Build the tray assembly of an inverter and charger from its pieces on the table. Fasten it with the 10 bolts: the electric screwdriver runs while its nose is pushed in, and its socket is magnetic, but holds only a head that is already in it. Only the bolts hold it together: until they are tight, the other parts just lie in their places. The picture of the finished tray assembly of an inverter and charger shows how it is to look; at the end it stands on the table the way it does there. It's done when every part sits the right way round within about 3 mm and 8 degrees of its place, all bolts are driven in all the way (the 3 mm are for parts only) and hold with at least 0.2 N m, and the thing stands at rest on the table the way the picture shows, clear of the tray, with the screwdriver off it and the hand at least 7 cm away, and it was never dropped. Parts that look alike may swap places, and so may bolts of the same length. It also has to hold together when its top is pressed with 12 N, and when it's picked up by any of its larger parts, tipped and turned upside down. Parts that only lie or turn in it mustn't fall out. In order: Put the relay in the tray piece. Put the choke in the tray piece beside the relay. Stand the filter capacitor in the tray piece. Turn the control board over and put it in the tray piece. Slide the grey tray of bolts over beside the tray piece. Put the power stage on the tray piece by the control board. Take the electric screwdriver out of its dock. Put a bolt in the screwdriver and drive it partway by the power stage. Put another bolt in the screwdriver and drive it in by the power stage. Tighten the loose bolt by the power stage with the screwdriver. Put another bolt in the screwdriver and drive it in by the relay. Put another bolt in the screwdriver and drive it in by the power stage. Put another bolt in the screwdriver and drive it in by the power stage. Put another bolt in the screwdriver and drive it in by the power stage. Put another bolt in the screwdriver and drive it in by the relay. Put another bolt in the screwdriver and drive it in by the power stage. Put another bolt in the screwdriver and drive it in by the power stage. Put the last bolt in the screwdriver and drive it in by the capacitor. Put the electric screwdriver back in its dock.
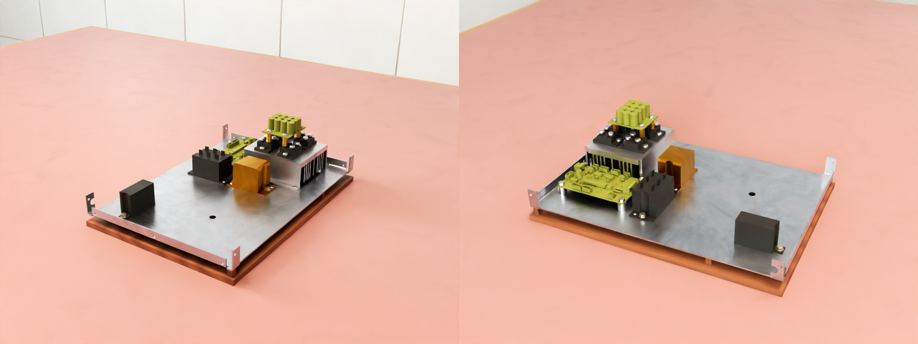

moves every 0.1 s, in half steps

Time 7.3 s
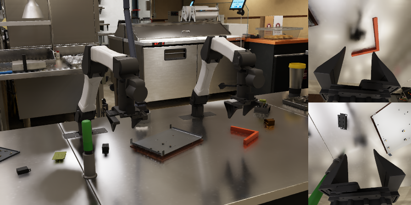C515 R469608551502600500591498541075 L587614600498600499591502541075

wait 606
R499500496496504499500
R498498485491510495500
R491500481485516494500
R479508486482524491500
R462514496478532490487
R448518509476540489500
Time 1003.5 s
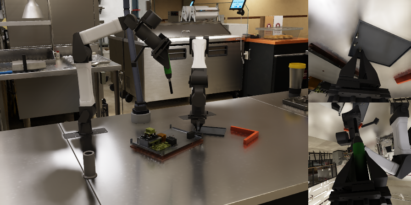C515 R517553618583556502497500600031 L547636618495600501599505485010

L495520505503502503503
L495520505503502505496
hold
hold
hold
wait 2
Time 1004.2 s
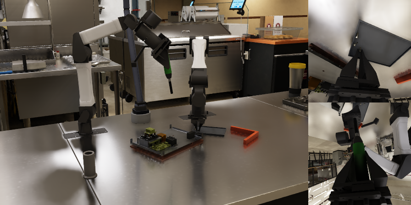C515 R517553618583556502497500600031 L547636618495600501599505485007

L495520505503502503492
hold
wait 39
L497512503501508502500
L501488498497520503500
L505474497495542505500
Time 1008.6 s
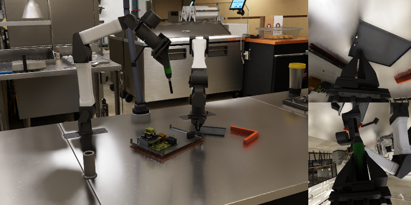C515 R517553618583556502497500600031 L547636618495600501599505484006

L513474506495572505500
L520476512493600504500
L521482508486624505500
L520490510484634504500
L518500519489630503500
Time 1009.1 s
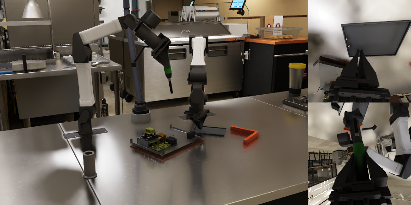C515 R517553618583556502497500600031 L550633618494600499580504440006

L514506518491612502500
L508510515493586502500
L503514511495560503500
L499522510499540504500
L498524508503524503500
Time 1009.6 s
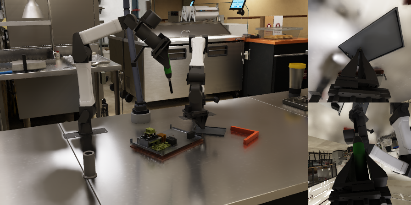C515 R517553618583556502497500600031 L553636623494600502545505411006

hold
L495512496
L498504493498506501500
L500498492496504501514
L500498492494504500507
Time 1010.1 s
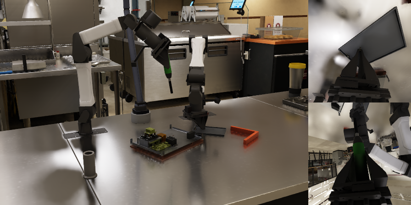C515 R517553618583556502497500600031 L553636625494600505542507409014

hold
hold
hold
hold
hold
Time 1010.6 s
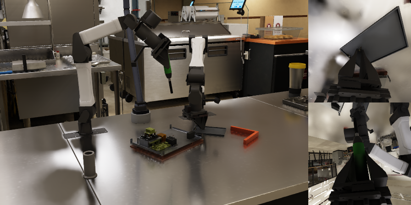C515 R517553618583556502497500600031 L553636624494600504542506409013

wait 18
L503492490494502498500
L504484493
L505478495
L507476496497502497500
L507472496
